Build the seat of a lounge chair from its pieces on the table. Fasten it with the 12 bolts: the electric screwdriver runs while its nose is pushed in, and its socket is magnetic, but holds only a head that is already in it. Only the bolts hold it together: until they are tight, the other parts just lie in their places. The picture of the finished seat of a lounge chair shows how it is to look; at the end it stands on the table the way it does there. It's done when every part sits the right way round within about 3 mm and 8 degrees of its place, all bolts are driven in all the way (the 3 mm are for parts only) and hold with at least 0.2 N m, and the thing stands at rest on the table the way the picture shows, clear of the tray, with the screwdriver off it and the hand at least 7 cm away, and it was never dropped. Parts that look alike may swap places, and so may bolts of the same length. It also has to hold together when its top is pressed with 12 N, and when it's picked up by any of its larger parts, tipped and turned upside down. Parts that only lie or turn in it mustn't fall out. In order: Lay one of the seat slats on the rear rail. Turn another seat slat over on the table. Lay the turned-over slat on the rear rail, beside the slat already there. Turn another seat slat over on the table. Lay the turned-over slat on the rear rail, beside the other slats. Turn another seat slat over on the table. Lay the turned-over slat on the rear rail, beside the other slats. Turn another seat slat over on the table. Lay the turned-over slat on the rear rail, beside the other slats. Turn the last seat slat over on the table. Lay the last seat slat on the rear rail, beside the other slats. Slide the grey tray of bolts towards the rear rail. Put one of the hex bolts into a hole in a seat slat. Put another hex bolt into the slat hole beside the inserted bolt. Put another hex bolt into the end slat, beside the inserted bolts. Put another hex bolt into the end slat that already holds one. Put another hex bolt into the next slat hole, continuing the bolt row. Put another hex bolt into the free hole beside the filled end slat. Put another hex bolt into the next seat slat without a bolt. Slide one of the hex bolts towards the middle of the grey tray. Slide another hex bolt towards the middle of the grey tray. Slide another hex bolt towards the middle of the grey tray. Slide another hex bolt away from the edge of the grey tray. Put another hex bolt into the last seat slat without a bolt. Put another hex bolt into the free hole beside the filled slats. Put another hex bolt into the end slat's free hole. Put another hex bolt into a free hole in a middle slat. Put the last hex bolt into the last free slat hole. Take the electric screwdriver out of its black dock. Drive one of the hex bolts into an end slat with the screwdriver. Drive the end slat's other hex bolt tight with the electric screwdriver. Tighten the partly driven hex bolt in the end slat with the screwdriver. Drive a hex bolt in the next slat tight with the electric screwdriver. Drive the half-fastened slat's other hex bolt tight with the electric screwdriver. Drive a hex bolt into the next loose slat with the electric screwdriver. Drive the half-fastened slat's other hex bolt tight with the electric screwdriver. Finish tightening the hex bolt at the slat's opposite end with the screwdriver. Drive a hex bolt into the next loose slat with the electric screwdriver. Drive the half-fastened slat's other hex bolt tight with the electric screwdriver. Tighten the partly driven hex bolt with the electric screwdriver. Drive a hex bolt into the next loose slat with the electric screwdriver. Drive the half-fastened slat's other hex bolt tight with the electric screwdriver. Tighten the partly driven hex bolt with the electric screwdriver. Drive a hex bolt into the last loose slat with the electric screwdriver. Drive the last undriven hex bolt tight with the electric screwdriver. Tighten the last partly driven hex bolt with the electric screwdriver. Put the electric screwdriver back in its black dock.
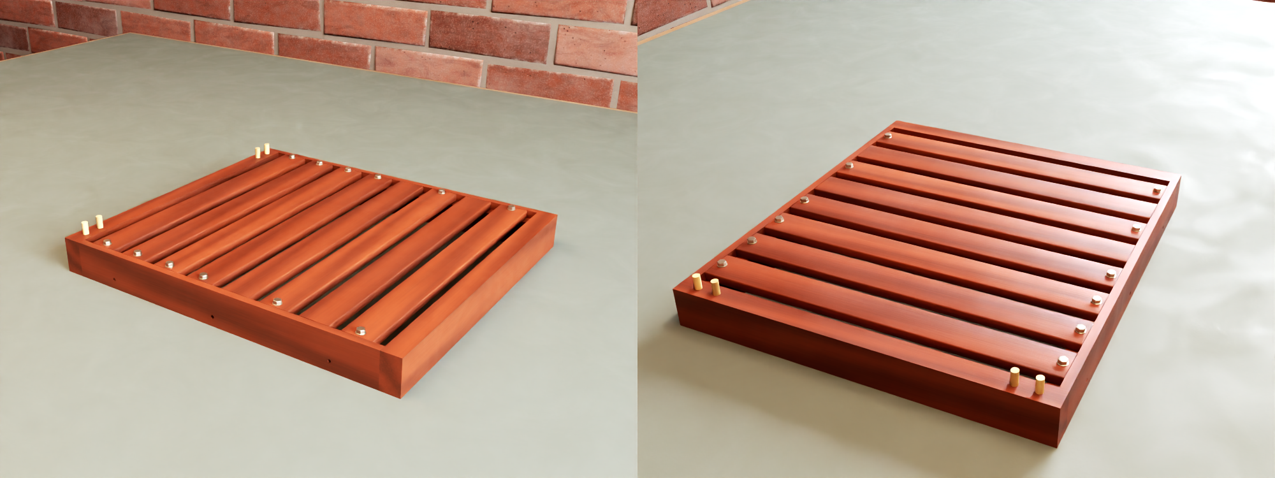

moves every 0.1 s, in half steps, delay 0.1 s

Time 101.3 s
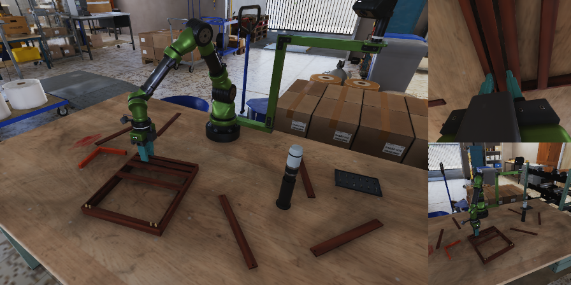C533 R435635432500600499468499405030e488527461

R453478545490538497500
R439486558488550496500
R437492571488556496500
R441498580488558496500
R448500585488558496500
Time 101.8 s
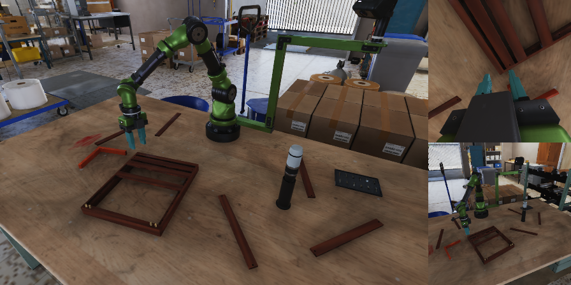C533 R422630446501600490433494426040e483526466

R453500588486558497500
R455502592486558497500
R461506595487556495500
R468506598486556497500e470510527
R474506600486556497500
